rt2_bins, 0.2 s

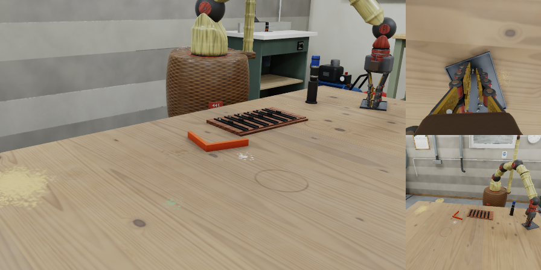R 389 588 24, 0 0 -100, -80 -61 0, 11. Base. Camera 1772 -334 389, -93 17 -32, 17 98 2

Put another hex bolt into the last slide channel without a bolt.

0 128 128 126 128 128 128 234 128 128 128
